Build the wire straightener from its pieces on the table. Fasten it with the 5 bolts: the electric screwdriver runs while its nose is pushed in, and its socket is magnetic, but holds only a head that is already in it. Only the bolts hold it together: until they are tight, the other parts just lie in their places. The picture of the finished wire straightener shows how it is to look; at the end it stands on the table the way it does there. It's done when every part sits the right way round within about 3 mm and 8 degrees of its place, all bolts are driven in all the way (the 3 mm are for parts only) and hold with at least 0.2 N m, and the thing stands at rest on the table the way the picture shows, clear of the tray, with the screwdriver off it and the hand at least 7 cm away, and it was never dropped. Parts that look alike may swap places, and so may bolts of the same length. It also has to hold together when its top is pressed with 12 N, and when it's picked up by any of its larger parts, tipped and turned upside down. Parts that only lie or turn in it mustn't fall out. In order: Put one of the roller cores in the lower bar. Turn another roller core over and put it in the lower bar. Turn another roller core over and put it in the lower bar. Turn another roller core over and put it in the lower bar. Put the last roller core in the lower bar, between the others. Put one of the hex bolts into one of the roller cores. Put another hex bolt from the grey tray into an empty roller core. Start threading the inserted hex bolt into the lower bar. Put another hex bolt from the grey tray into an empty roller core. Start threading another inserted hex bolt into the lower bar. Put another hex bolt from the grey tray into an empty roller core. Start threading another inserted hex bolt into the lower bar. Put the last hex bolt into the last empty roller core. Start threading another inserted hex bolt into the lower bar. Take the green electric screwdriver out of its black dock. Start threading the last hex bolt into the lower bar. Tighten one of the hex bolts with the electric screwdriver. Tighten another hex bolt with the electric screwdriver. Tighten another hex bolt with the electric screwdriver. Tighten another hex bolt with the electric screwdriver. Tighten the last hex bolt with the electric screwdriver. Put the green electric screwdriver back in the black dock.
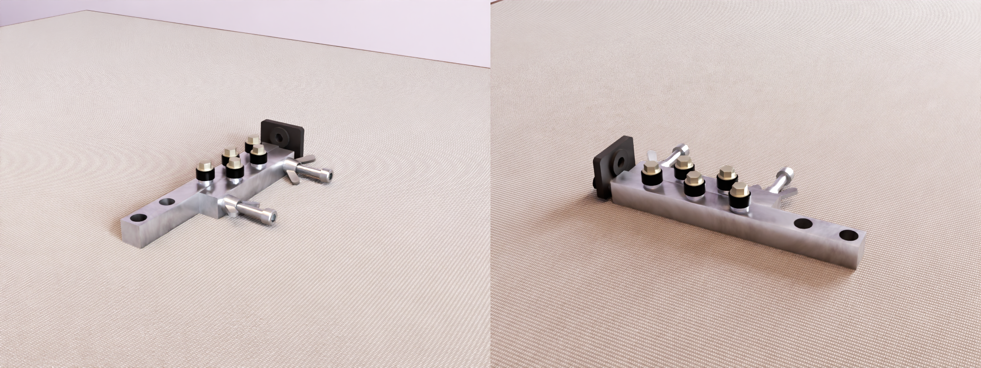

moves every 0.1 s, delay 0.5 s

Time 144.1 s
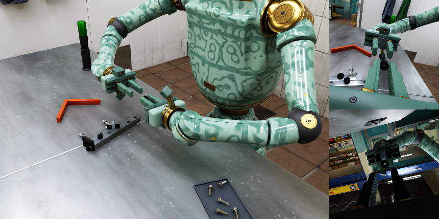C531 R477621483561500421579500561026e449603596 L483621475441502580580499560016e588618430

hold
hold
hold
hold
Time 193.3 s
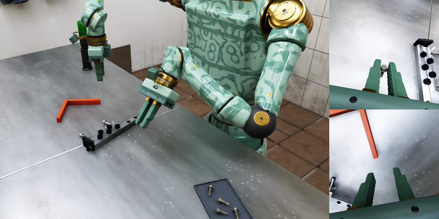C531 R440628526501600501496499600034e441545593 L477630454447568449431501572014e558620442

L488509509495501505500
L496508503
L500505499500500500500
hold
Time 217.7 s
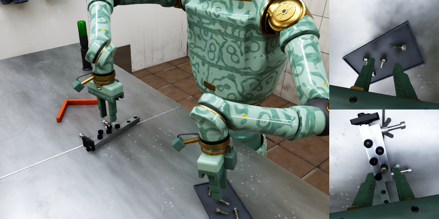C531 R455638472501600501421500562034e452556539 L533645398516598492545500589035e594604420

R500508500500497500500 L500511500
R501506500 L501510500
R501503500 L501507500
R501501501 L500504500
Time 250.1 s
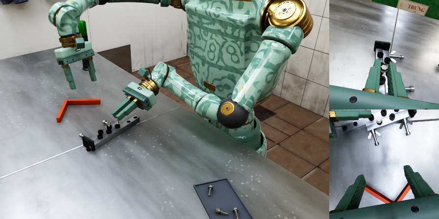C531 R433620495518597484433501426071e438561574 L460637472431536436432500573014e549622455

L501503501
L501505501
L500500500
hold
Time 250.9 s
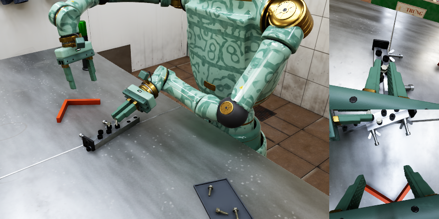C531 R433620495518597484433501426071e438561574 L460638472431533436432500573014e548622456

hold
L501500501
L502501502
hold
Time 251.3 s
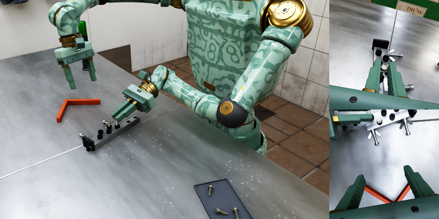C531 R433620495518597484433501426071e438561574 L460638472431534436432500573014e548623456

L500499500
hold
L499499499
hold
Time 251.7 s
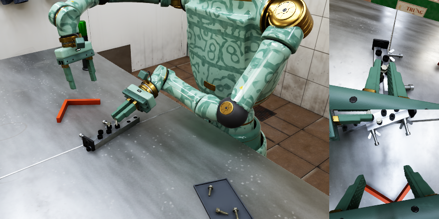C531 R433620495518597484433501426071e438561574 L460638472431535436432500573014e549623456

hold
L501499500
hold
L501500501
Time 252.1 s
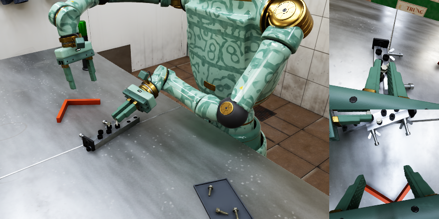C531 R433620495518597484433501426071e438561574 L460639472431535436432500573014e548623456

L500501501
L500502501
L501504500
L501505500
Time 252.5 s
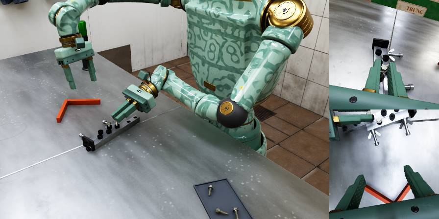C531 R433620495518597484433501426071e438561574 L460638472431535436432500573014e548623456

L501505500
L501505500
L501504500
L500502500
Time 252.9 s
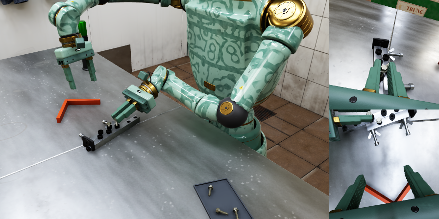C531 R433620495518597484433501426071e438561574 L459639472431535436432500573014e549623456

L500502501
hold
hold
hold
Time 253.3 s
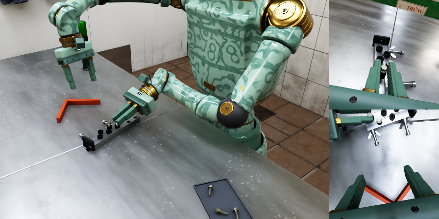C531 R433620495518597484433501426071e438561574 L460642472431535436432500573014e549623456

hold
hold
hold
hold
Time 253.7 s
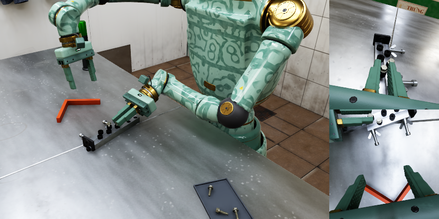C531 R433620495518597484433501426071e438561574 L460642472431534436432500573014e549623456

hold
hold
hold
hold
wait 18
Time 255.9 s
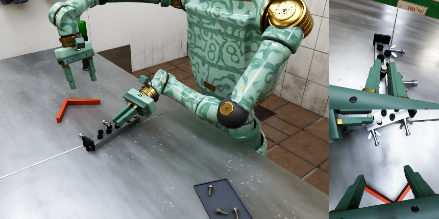C531 R433620495518597484433501426071e438561574 L460642472431534436432500573014e549623456

hold
hold
hold
hold
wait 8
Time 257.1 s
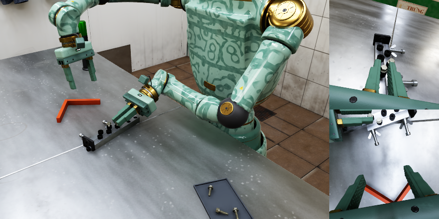C531 R433620495518597484433501426071e438561574 L460642472431534436432500573014e549623456

hold
hold
hold
hold
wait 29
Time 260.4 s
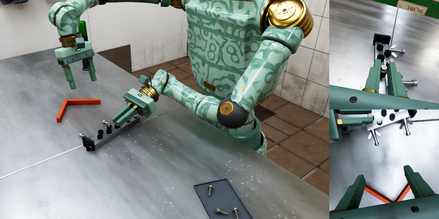C531 R433620495518597484433501426071e438561574 L460642472431534436432500573014e549623456

hold
hold
hold
hold
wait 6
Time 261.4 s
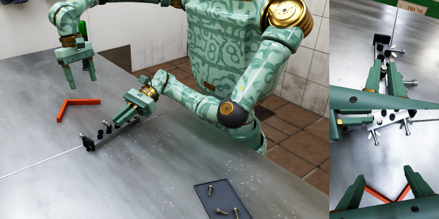C531 R433620495518597484433501426071e438561574 L460642472431534436432500573014e549623456

hold
hold
hold
hold
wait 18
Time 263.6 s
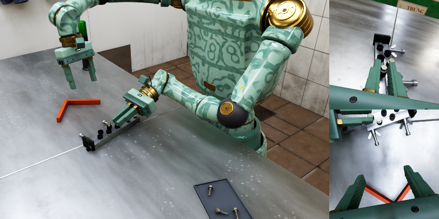C531 R433620495518597484433501426071e438561574 L460642472431534436432500573014e549623456

hold
hold
hold
hold
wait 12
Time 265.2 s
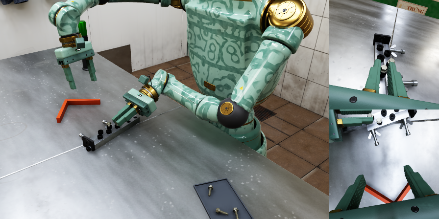C531 R433620495518597484433501426071e438561574 L460642472431534436432500573014e549623456

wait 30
L500501500
L500501499
hold
R500500500
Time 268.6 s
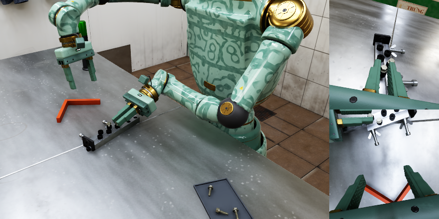C531 R433620495518597484433501426071e438561574 L460642472431534436432500573014e549623456

L501501499
L501501500
L501500501
L500500501
L499500501
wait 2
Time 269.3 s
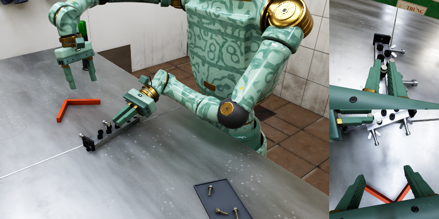C531 R433620495518597484433501426071e438561574 L460642472431534436432500573014e549623456

L500500500
L500500500500500500515
L500500500500500500506
hold
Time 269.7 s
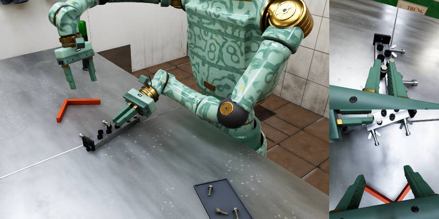C531 R433620495518597484433501426071e438561574 L460642472432534436432501573014e549623457

hold
R501500500500498500500 L501498501
R502501499500493500500 L501496502
R504501498501484501500 L502493503
R506502496501473502500 L504489503
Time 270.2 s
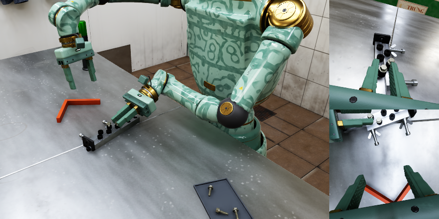C531 R433620495518597484433501426071e438561574 L460643472432535436432501573020e549623457

R508503494501464502500 L507485503
R510504493500456502500 L511483501502501498500
R510504492500450502500 L514485496505502494500
R511505492500448503500 L517488487508503490500
R512505493499448503500 L521493479511504487500e517497477
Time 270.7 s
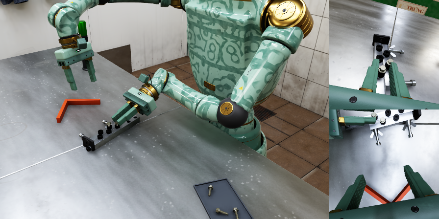C531 R434621494520597490452501412071e439560570 L460640473431535436432500573020e549624457

R511505493499449503500 L525496473513506484500
R510505492498449503500 L527497469514506481500
R510504492498448502500 L526497467515506480500
R510504493498448501500 L526497467515506480500
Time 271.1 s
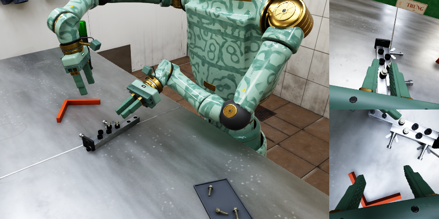C531 R438623491520598504521500402071e442558558 L466634471433545441434501575020e553624454

R512504492498449501500 L526497468514507479500
R513505492497449500496 L526498468513507478500
R512505493497449500500 L526498467513506478500
R510505493497449499496 L526498466512506478500
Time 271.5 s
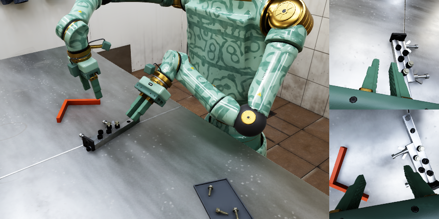C531 R442625488510599512577500436071e446555550 L476633460442568456440501580020e562622443

R510505492497449499500 L526499465511508479500
R510506492498449499491 L527500464509510481505
R511506492498449498500 L528501462507513485500e516475479
R511505492498448497497 L530502461505515488500
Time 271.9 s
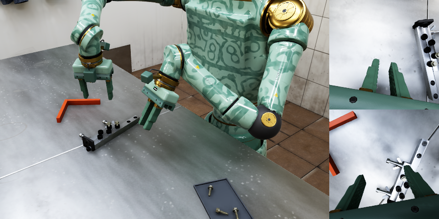C531 R447628484498599512598499518067e448553547 L488631445466592480451501587020e567615433

R511505492499449497500 L531505460503517490500
R512505492500449497492 L532508459501518491505e522488490
R511505492500449497500 L533509459500519492500
R510505492500449498495 L533508459500519492500
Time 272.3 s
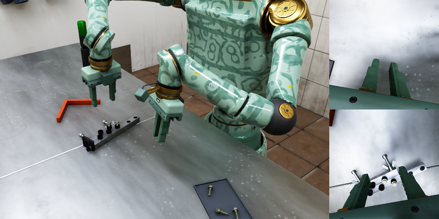C531 R451630481494600506566499575054e448553546 L498632432488599495462500593025e572603422

R511506493500450498500 L532509460500519492500
R510507493501455498496 L531510462499519493505
R508508495501464498500 L527511466499517494500
R506509496501474499500 L522512472498513495500
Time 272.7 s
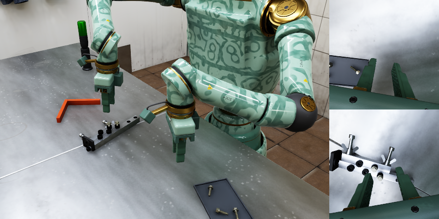C531 R456633477497600501485499599043e449553544 L513635412504600500491500600030e581598418

R503508498501486500500 L515513482498508496500
R501505499500494500500 L509513490499505498500
L504510496
L501506500
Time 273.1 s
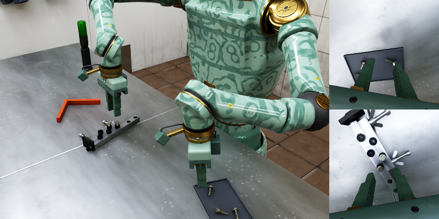C531 R460635474500600500431500573034e451555541 L525639397513599498516500599035e587599418

L500502501499500500500
hold
L500500501
hold
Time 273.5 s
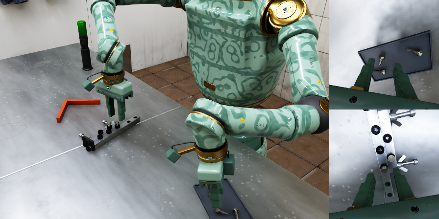C531 R461639473500600501419500558034e452557540 L531644390517598496527499596035e588603420

hold
L500499500
hold
hold
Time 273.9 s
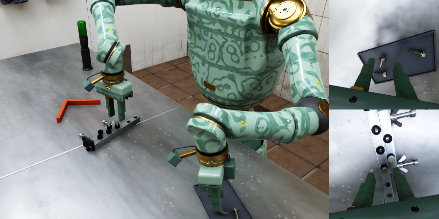C531 R461638473500600501419500558034e452557540 L531645390517598495527500596035e588603420

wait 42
R500500501500500500492
R500502501 L499501500
R500504501500500500488 L499504500500501499486
R501507500 L499508500
R501508500 L499510499500501500500
R500507500 L500510499
R500505500 L500509501499501500500
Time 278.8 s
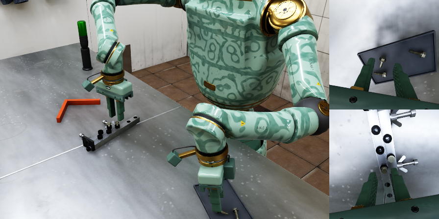C531 R461639473500600501419500558026e451557540 L531646390517598495527500596035e588604420

L500505501
L499502500
hold
hold
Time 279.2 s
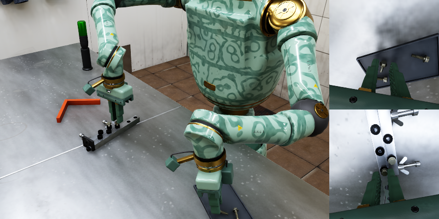C531 R461642473501600501419500558014e452559539 L530650390518598495528499596021e586606422

L500500500500500500488
hold
hold
hold
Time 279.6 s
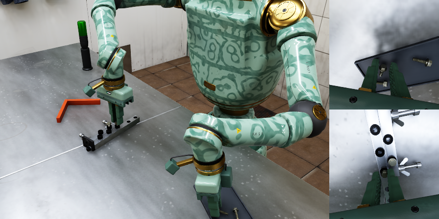C531 R461643473500600501419500558014e452559539 L530651390518598494529500596020e586607422

L500500501500500500494
hold
hold
L501500500
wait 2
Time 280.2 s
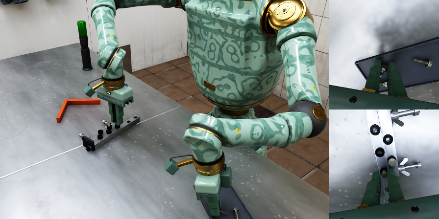C531 R461643473500600501419500558014e452559539 L530651390518598494529500596014e586607422

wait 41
R501500500500500500495
hold
hold
R500500500501499499500
R500501500501496499500
R500501500500487500500
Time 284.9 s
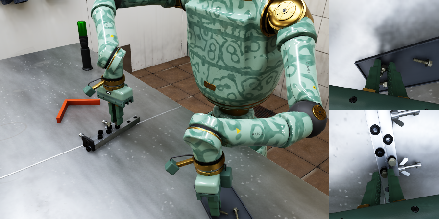C531 R461643473500600501419500558010e452559539 L530651390518598494529500596014e586607422

R500501500499477501497
R500502500499487500500
R500502500500508500500
R500502500500529500500
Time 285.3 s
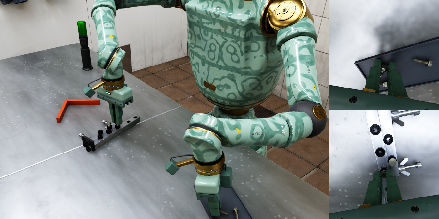C531 R461643473501600502417500556010e452560539 L530651390518598494529500596014e586607422

R500502500500544500500
R500502500500552500500
R500502500500554500500
R500502501500554500500
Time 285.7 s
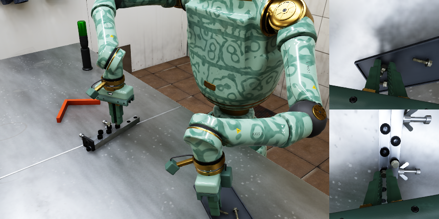C531 R461643473501600501414500551009e452559539 L530651390518598494529500596014e586607422

R500502501500554500500
R500502500500554500500
R500502500500554500500
R500502501500554500500
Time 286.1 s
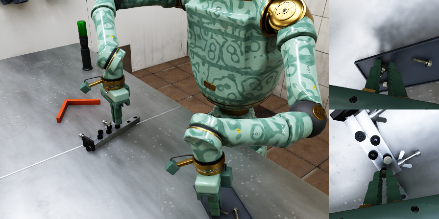C531 R461643473501600501462500593009e452561539 L530651390518598494529500596014e586607422

R500502501500554500500
R500502501500554500500 L500498500
R500502501500554500500 L500495500
R501502501500554500500 L499490501
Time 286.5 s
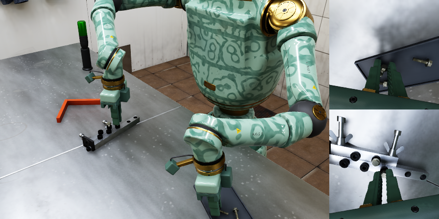C531 R461643473501600500540499592009e451562540 L530651390518598494529500596014e586607422

R501502501500554500500 L499485502500498500500
R500502501500554500500 L497482504500493500500
R500502501501554500500 L493482506501486500500
R500502501500554499500 L488485510501478500500
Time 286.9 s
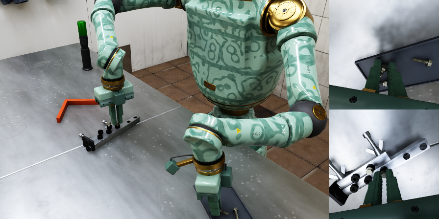C531 R461643473500600499597500526009e451564541 L530650390518598494529500596014e586606422

R501502501500554499500 L484488514500471500500e490479490
R501502501500553500500 L482490516500466500500
R501502501500553500500 L482491516500464501500
R501502501500554500500 L482492517500463501500
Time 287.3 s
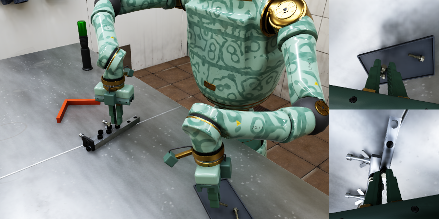C531 R461643473499600500591500458009e450567541 L528644391518598496519500598014e585601419

R501502501500554499500 L483492517500463500500
R502502501500554499500 L483492516500463500500
R502502500500554499500 L482492516500463500500
R502502500500554499500e501515501 L482493517500463500500
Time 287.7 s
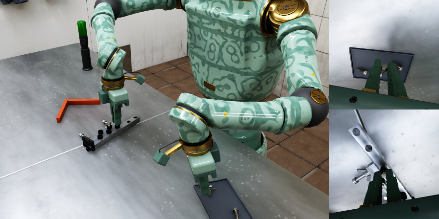C531 R461643473499600500534500406009e450570542 L521639397518598505471500596014e580594416

R502502500500554499500 L482493517500463501500
R502501500500554499500 L482494516500463501500
R502501499500553500500 L482495516501463500500
R501501499499547500500 L482495516501463500500
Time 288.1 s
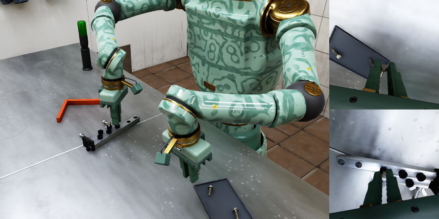C531 R461643473499600501456500410009e450573543 L513636404513598513425501566014e577589415

R501501499499539499500 L482496516500463500500
R501501500499525499500 L482495517500463500500
R501501499499511500504 L481495517500463500500
L481495517500463501500
